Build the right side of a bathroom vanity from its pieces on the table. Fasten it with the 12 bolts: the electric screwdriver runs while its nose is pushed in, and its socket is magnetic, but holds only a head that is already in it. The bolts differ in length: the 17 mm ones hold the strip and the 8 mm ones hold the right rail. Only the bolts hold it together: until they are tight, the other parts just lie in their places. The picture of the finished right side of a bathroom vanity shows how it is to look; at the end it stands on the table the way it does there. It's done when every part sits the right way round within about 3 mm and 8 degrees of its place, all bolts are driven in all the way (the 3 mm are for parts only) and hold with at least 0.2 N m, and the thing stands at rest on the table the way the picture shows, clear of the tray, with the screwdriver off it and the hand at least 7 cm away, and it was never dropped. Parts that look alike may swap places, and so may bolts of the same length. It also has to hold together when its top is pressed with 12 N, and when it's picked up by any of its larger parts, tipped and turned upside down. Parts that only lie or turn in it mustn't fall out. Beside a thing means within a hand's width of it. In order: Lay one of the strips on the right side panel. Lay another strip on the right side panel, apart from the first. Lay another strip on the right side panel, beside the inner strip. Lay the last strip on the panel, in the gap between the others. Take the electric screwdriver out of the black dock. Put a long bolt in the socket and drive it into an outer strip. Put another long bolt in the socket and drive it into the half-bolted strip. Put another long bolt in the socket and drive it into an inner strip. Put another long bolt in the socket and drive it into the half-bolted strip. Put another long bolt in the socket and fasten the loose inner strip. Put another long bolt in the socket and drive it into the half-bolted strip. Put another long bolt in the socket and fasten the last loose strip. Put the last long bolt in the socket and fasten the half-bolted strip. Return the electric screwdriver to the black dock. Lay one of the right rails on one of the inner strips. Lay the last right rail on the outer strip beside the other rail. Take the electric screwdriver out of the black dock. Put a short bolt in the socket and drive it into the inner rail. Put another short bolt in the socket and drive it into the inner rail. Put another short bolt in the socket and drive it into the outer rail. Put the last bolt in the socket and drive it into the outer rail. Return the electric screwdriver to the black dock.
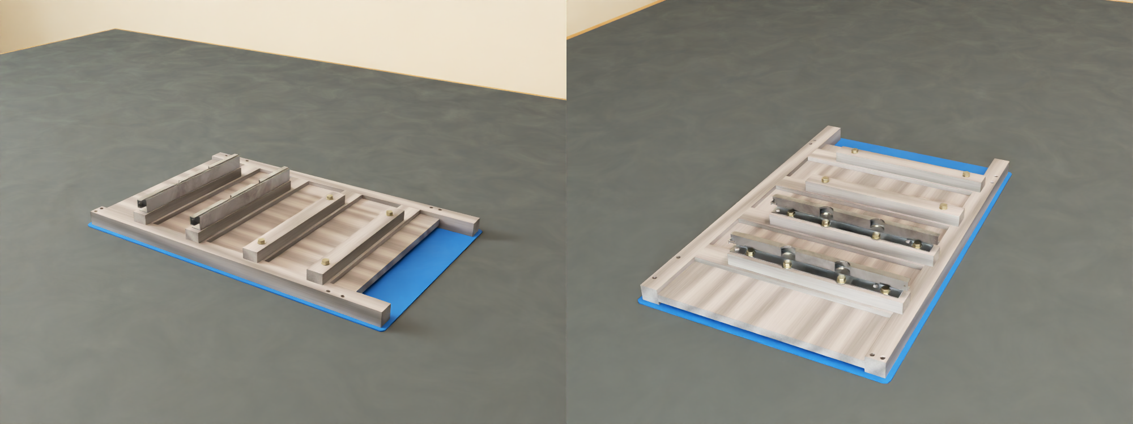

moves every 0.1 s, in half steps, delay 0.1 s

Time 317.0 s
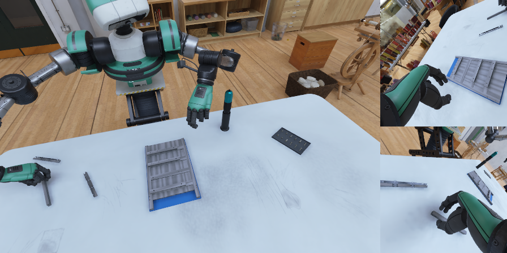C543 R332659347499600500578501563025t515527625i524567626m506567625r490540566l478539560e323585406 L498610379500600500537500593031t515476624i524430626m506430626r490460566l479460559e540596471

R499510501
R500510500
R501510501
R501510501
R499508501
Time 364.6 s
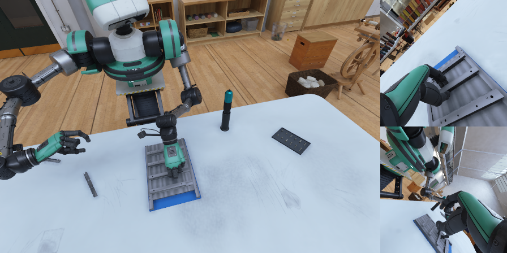C543 R392619361562569536548429552031t515524625i524570625m507570626r490540566l479539560e327586403 L471661356500600501477499597014t515467624i523439625m506438625r490456555l478458551e492639456

Lt500502500i500498500r500503506l500501504
Lt500502500m500499500r500502507l500501504
Lt500505500i500496500m500496500r500501505l500501504
Lr500500504l500501504
Ll501501504
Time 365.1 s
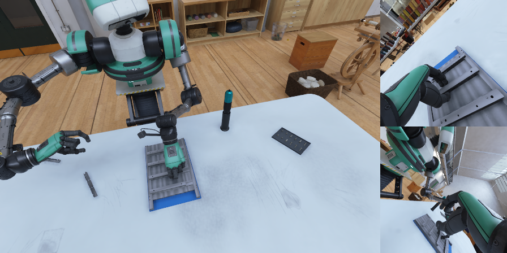C543 R392619361562569536548429552031t515524625i524570625m507570626r490540566l479539560e327586403 L471661356500600501477499597023t515472624i523434625m506434625r490460564l478460556e492639456

hold
L500486500
L500466500i500499500
L500438500e515482478
L499418501t500501500m500499500e523472469
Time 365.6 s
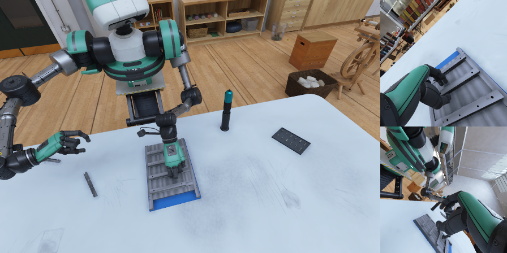C543 R392619361562569536548429552031t515524625i524570625m507570626r490540566l479539560e327586403 L471658356500600501477499597029t515475624i523431625m506431625r490459566l479461560e492638455

L512414511
L529424524e532480492
L548436539
L561442549500500500500
L566448553
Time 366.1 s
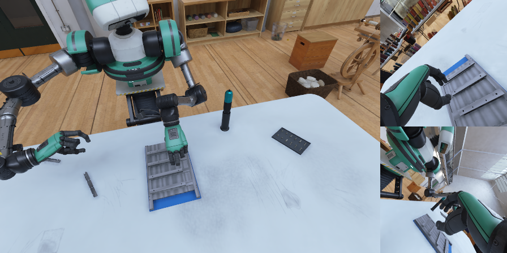C543 R392619361562569536548429552031t515524625i524570625m507570626r490540566l479539560e327586403 L475640359501600500477500597031t515476624i523431625m506430625r490459566l479461560e500633452

L567450554
L567450554
L570450554
L568448553
L567446551
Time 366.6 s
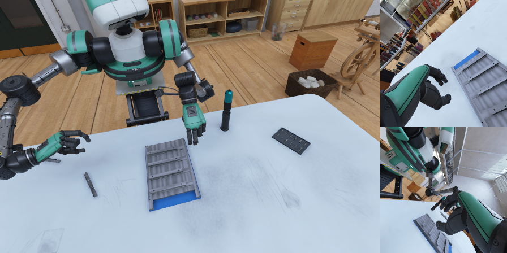C543 R392619361562569536548429552031t515524625i524570625m507570626r490540566l479539560e327586403 L492626372500600500477500597031t515476624i523430625m506430625r490459566l479461560e510631459

L566448553e552474529
L567450554e574456544
L567452551e584442556
L564452549e580434564
L552458541e563438559
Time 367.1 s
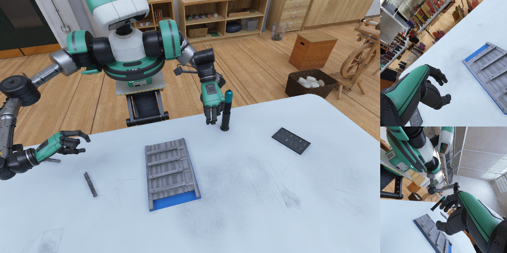C543 R392619361562569536548429552031t515524625i524570625m507570626r490540566l479539560e327586403 L511612387501600500477500597031t515476624i523430625m506430625r490459566l479461560e525622468

L539468531e543452548
L522482518500502503500
L509492505e510488512
L503498500500500500500
hold
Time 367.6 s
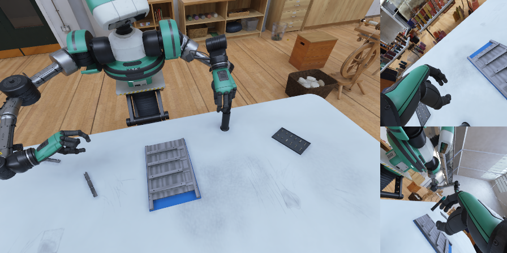C543 R392619362562569536548429552031t515524625i524570625m507570626r490540566l479539560e327585403 L520605394499600500478500598031t515476624i523430625m506430625r490459566l479461560e535612478

hold
hold
B500503500
B501511500
B503522500
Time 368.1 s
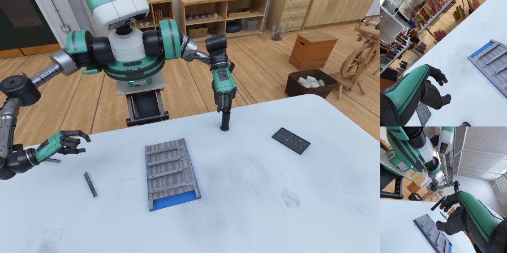C543 R392619362563569536547429552031t515524625i524570625m507570626r490540566l479539560e327585403 L520605394500600500477500597031t515476624i523430625m506430625r490459566l479461560e536611478

B505533500
B506542499
B506551499
B507558499
B508564500
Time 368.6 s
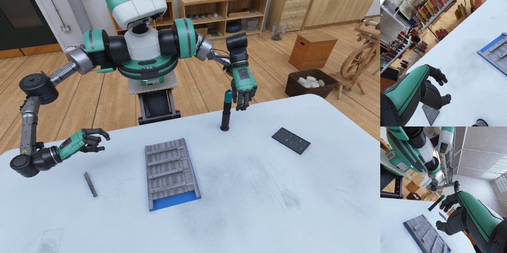C543 R413619364563569536548429552031t515524625i524570625m507570626r490540566l479539560e345585405 L541605396500600500478500597031t515476624i523430625m506430625r490459566l479461560e554611480

B508567500
R503500500 L503502500 B508569499
B509568499
B509566500
B508562500
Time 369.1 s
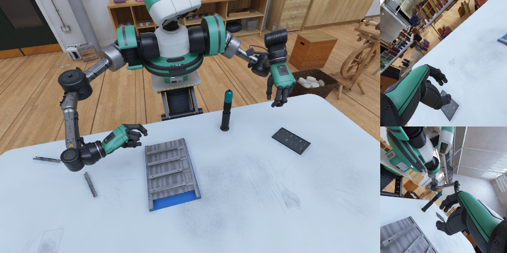C543 R445619367562569536548430552031t515524625i524570625m507570626r490540566l479539560e380585409 L573605399500600500478500597031t515476624i523430625m506430625r490459566l479461560e589612483

B507556499
L497498500 B506548499
B504539500
B503528500
B502517500
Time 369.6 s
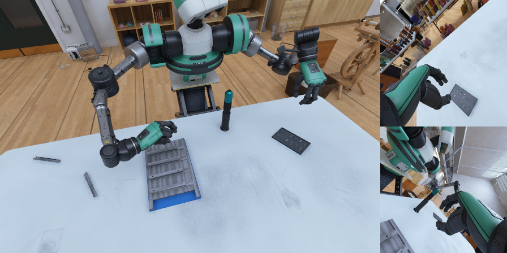C543 R474619370562569536548430552031t515524625i524570625m507570626r490540566l479539560e407585412 L602605402500600500478500598031t515476624i523430625m506430625r490459566l479461560e616612486

hold
hold
hold
hold
hold
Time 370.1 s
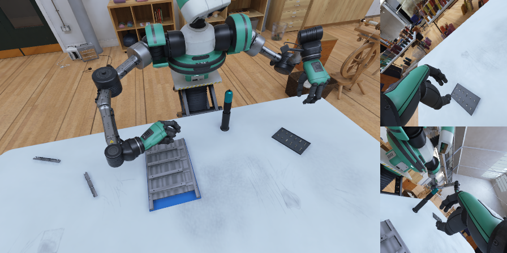C543 R476619370563569536548429552031t515524625i524570625m507570626r490540566l479539560e411585413 L604605402500600500478500598031t515476624i523430625m506430625r490459566l479461560e620612486

hold
hold
hold
hold
hold
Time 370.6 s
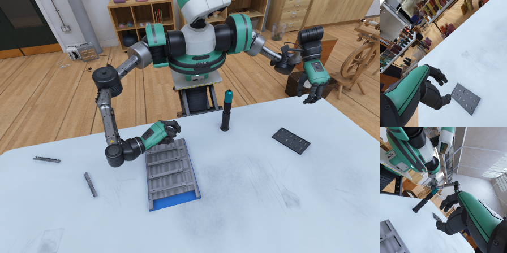C543 R476619370563569536548429552031t515524625i524570625m507570626r490540566l479539560e411585413 L604605402500600500478500598031t515476624i523430625m506430625r490459566l479461560e620612486

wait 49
Rt500498500i500503501m500501500
Rt500489501i499513502m500508501r500499508l501499502
Rt500476501i498524502m499520502r499502529l501498520
Rt500470499i497527499m498530500r498530552l498515542
Rt500475498i498523497m498524500r498558547l493550544
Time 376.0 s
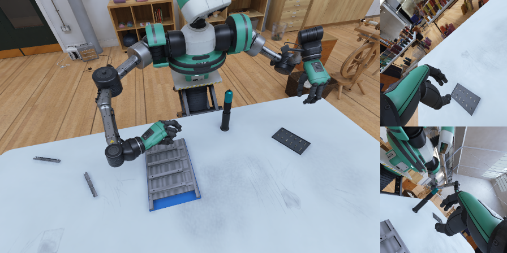C543 R476619370563569536548429552043t515518625i524578627m507574626r490539570l479538561e411585413 L604605402500600500478500598031t515476624i523430625m506430625r490459566l479461560e620611486

Rt500485497m498518498r499558527l492562524
Ri500507498l493548503
Rr500516498l499524493
Rr499510498
Rl501504498
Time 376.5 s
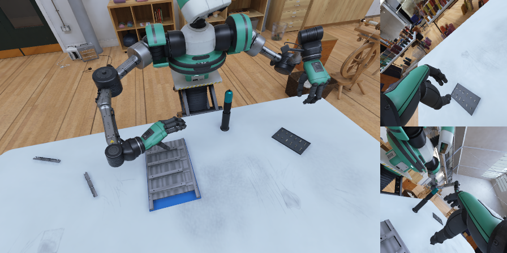C543 R476619370563569536548429552096t515488623i521606624m504606626r488600623l471601604e411585413 L604605402500600500478500598031t515476624i523430625m506430625r490459566l479461560e620611486

Rt500502501i500497501m500497500r500501500l500501499
R506500503504500501500
R514500508512502505500r500497500
R526500513520502511500m500500499r500499500l499503499
R533500517527504515500i500501500m500501500r500501500l499504498
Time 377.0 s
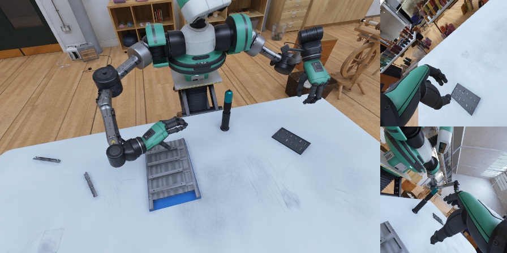C543 R477619371562569538549428549096t515490624i521603625m504603625r488604622l473599605e411586413 L604605402500600500478500598031t515476624i523430625m506430625r490459566l479461560e620611486

R539502520533504517500t500499500
R539502520535504519500t500501500i500499500m500499500r500499500l500501500
R539502520533504517500t500499500i500501500m500501500r500501500l500501499
R538502521535504516500i500501500m501500500r500500499
R538504521535504516500i500504499m500502500r500502500
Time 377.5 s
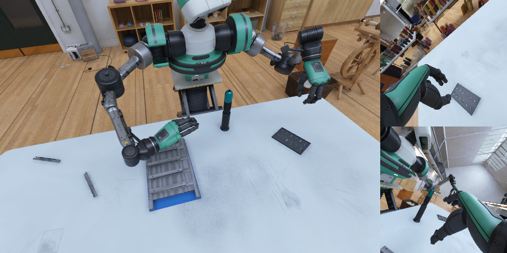C543 R486620376554565554560426529096t515490624i521601626m504603625r488604622l472602603e414587412 L604605402500600500478500598031t515476624i523430625m506430625r490459566l479461560e620611486

R538504521533504517500t501500500i500501499m500499500r500499500l500502499
R539506520535506519500t500499499i500502499m500502500r500501500l499504498
R539506520535506519500t500501500i499500500m500499500r500499500l499502499
R539506523533504517500t500498499i500505498m500502500r500502500l500502499
R539504523533504517500t500498500
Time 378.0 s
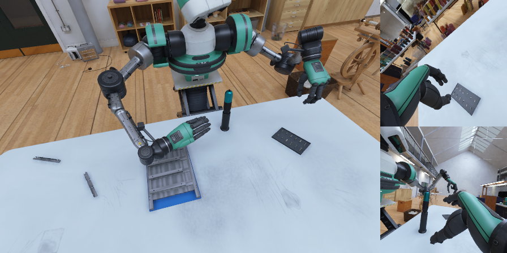C543 R496621382547551572573432501096t515490623i521601626m504605625r488605622l472603603e416588411 L604605402500600500478500598031t515476624i523430625m506430625r490459566l479461560e620611486

R539504523535506516500e507498495
R538504521535506516500i500503499
R538504521533504517500
R538506521533504517500
R538506524533504517500
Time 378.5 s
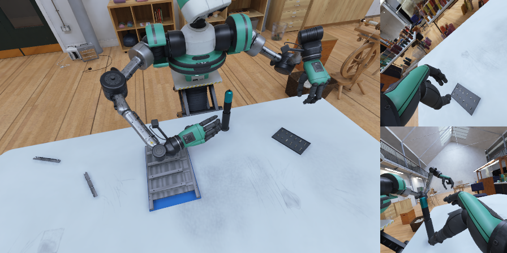C543 R506621388543534584582447479096t515487623i521603625m504606625r488607622l472604603e418589410 L604605402500600500478500598031t515476624i523430625m506430625r490459566l479461560e620611486

R538506524535504519500
R536504523535504519500
R535504521533506517500
R533506523533506517500
R535506524535506516500
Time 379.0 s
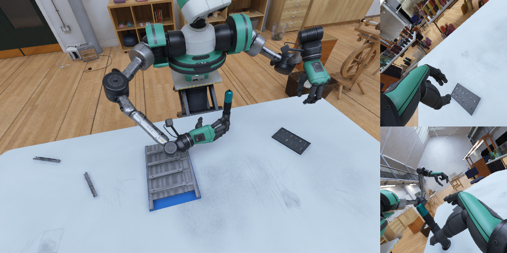C543 R516622394542513590588470463096t515488623i521604625m504606625r488607622l472604602e419590409 L604605402500600500478500598031t515476624i523430625m506430625r490459566l479461560e620611486

R537502531530504514500
R538500544522502512500
R534498551513502507500
R526498549
R515500533
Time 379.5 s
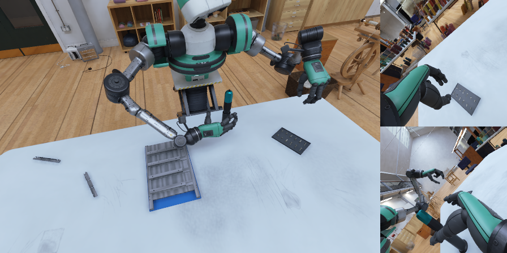C543 R526622404544497590589489456096t515488623i521604625m504606625r488607622l472604602e419591409 L604605402500600500478500598031t515476624i523430625m506430625r490459566l479461560e620611486

R506500514
hold
hold
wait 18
R501500501
R508498515
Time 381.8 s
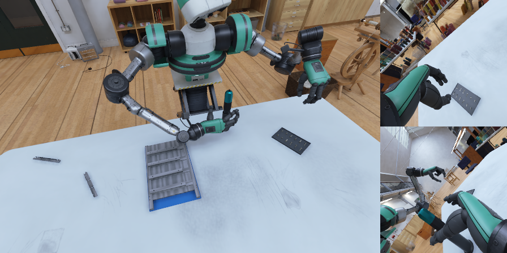C543 R528622408545497589589490455096t515488623i521604625m504606625r488607622l472604602e419591410 L604605402500600500478500598031t515476624i523430625m506430625r490459566l479461560e620611486

R515496536501500501500
R525494556
R531494567
R535494571
R535494571
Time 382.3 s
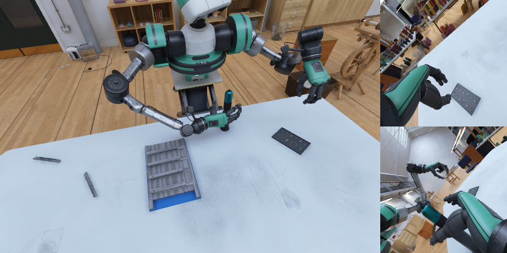C543 R532621416545497589589490455096t515488623i521604625m504606625r488607622l472604602e419592410 L604605402500600500478500598031t515476624i523430625m506430625r490459566l479461560e620611486

R532494565
R528496556
R521498542
R515498531
R512498522
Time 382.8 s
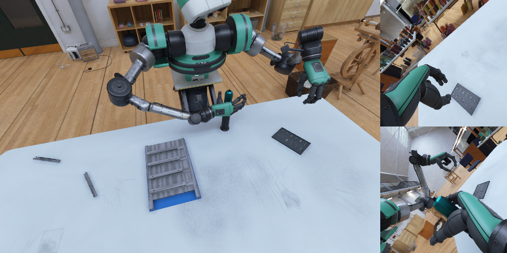C543 R540620432544497589589490455096t515488623i521604625m504606625r488607622l472604602e421596410 L604605402500600500478500598031t515476624i523430625m506430625r490459566l479461560e620611486

R511500521
R508500515
hold
hold
R500500503500500500500
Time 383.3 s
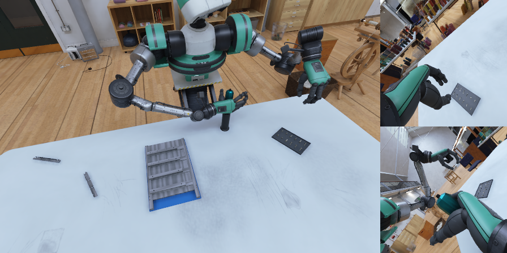C543 R543620437545497589589490455096t515488623i521604625m504606625r488607622l472604602e422598410 L604605402500600500478500598031t515476624i523430625m506430625r490459566l479461560e620611486

hold
hold
Rt501504501i500493502m500498500
Rt507519504i500461498m500481498r500488502l500498501
Rt514549499i500437474m501443478r501454494l501477507
Rt514567484i500446443m501437450r502433465l505442495
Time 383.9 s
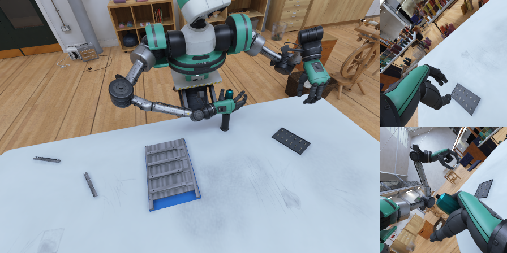C543 R543620437545498589589490455074t519498626i521579628m504595625r488600623l472602603e422597410 L604605402500600500478500598031t515476624i523430625m506430625r490459566l479461560e620611486

Rt510558477i500477442m500457447r502445441l506435465
Rt507532480i500501464m500487463r502474448l506458448
R502498504t505515486i500504486m501499483l501489457
Rt503506492i500505489m500501486r500501487l499503480
Rt501507493i500505486m500502486r500502486l498504481
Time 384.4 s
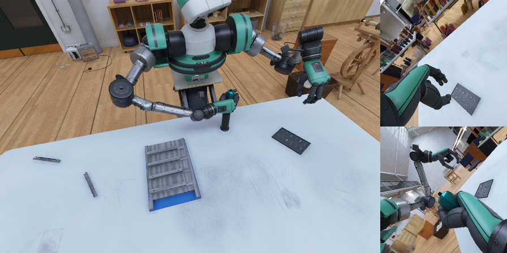C543 R543620437545497589589490455000t534559607i521539575m505539576r490535574l479534572e422598410 L604605402500600500478500598031t515476624i523430625m506430625r490459566l479461560e620611486

Rt500505495i500506487m500502485r500502485l499505480
Rt500507494i500506485m501503484r500503484l499506479
R499494501i501507486m501503484r500504483l499508478
R497486503t500507496i501507483m501504483r500505482l500507479
R496472504t500507496i501509484m500505482r500506481
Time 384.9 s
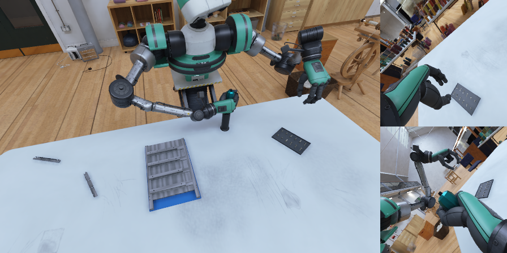C543 R543620437545496589589490455000t534562601i520539574m506538575r490534572l479533571e422598410 L604605402500600500478500598031t515476624i523430625m506430625r490459566l479461560e620611486

R496458502t500508496i500508483m500506481r500506480l500508478
R497444500t500508496r500506479
R497432500t500508496m500507482l500507477
R499426501t500509496i501508483r500506479
R499424501m500507481r500506478l500508477
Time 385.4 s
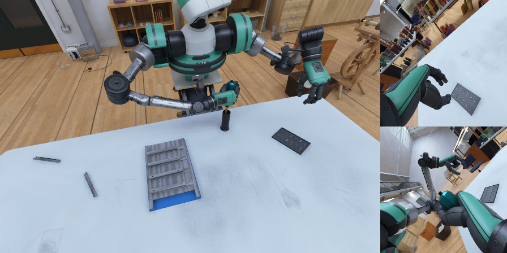C543 R543607438544496590589489456000t534563603i520538574m505538574r491534572l479532570e420592410 L604605402500600500478500598031t515476624i523430625m506430625r490459566l479461560e620611486

R496424502t500510495i501508482l500508477
R496424502t499511493m500506480r500506477l500508476
R497434500
R499446499t499512492i500508481m500506479r500506476l500508475
R499464499t499512492m501506478
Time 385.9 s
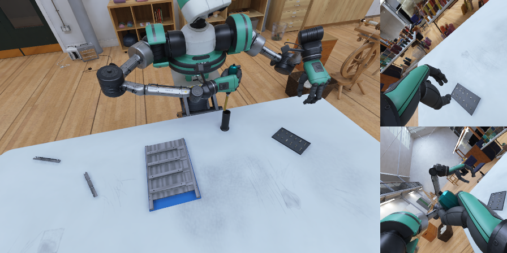C543 R542589438544496590589489455000t535563603i520538573m505537574r491532571l480531569e417583409 L604605402500600500478500598031t515476624i523430625m506430625r490459566l479461560e620611486

R500482500
Ri500508481l499509475
Rm500507478
Rt498512492i500508480
Rm500507477
R500500500497500500500i500507480
Rr499508476
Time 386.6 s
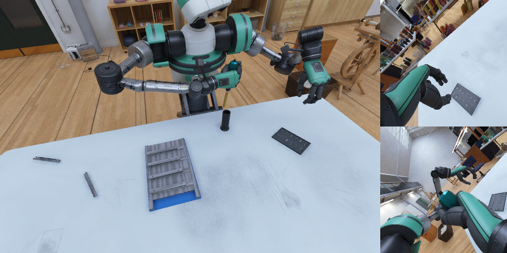C543 R542586438545496589589490455000t535564603i520537572m506536573r491532570l480529569e417579409 L604605402500600500478500598031t515476624i523430625m506430625r490459566l479461560e620611486

Ri500507479
hold
Rl498509475
hold
hold
Rr499508476
Rl499510476
Rm499507477
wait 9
Rm500507478
hold
hold
Ri501508479
Rl498509476
hold
hold
hold
Ri500508479
hold
Rt497511492
hold
hold
hold
Rt498511493
hold
hold
hold
Rt498511493
hold
hold
hold
hold
hold
Rl499510476
hold
Rt498511493
hold
hold
Rl498509476
hold
hold
hold
hold
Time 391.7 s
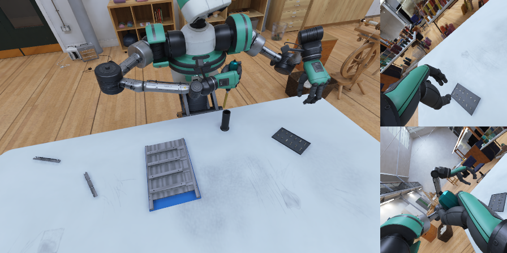C543 R543586438545497589589490455000t535563603i520537572m505536573r491531570l480529569e417580409 L604605402500600500478500598031t515476624i523430625m506430625r490459566l479461560e620611486

Ri500508479
hold
hold
hold
hold
hold
hold
hold
Rm501507478
Rt499511493
hold
hold
hold
Rm500507478
hold
Rt498511493
hold
hold
Rm499507478l499510476
hold
hold
Rt497511492
hold
Rl498509476
Rr500508476
hold
hold
hold
Rt498511494
Rm500507477r499508476
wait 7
Rt498512492
hold
hold
hold
Rt499512491
hold
hold
Rt498511492
hold
Rl499510476
hold
hold
hold
Rt498511493
Rl498509476
Rt498510494
hold
Lt500503501i500496501m500502499
Lt500511502i498486502m499514490
Lt500523502i497473501m499526471
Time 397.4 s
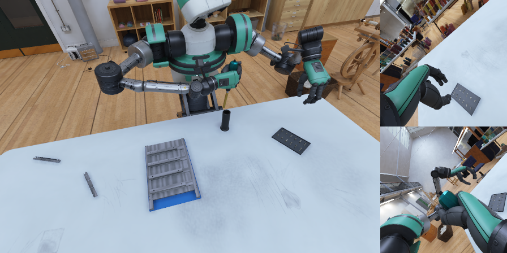C543 R543586438545497589589490455000t535564603i520537572m505536573r491531570l480529568e417580409 L604605402500600500478500598031t515477624i523430625m506430625r490459566l479461560e620611486

Lt500528500i495473499m500523459
Lt501522498i495479497m501512462
Rt499510493 Lt501514497i495489497m501501479
Lt500508498m500500491
Li498498499m500500497
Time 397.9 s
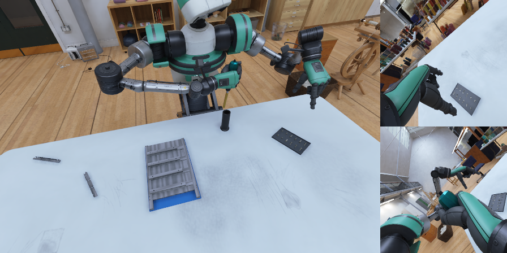C543 R543586438545497589589490455000t535564603i520537572m505536573r491531570l480529568e417580409 L604605402500600500478500598068t516509624i516396624m506456577r490459566l479461560e620611486

hold
Rm501507478 Lm500500499
Rt498510494
L500502500500498500500t500492502i500503501
L507514498499492499500t500487501i500509501
Rm500507478 L514530494499484499500t500485500i500512501
L521544492499476499500t500488496i500510500
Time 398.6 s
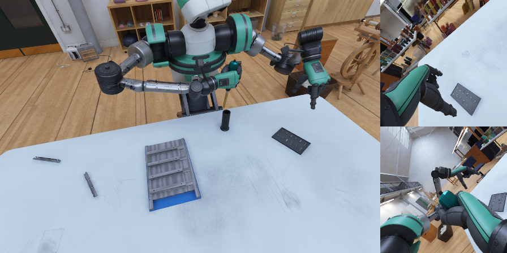C543 R542586438545497589589490455000t535564603i520537572m506536573r491531570l480529568e417580409 L604606402500600500477500597067t515509624i515398625m506456575r490459566l479461560e620612487

L522554491498468496500t500490491
L525562491498464496500t501488484i500506491
L525564491497464494500t501491486i500510484
Rl499510476 L526566489497464494500t501489490i501510483
Rm499507478 L525566488497464494500t500489496i501509489
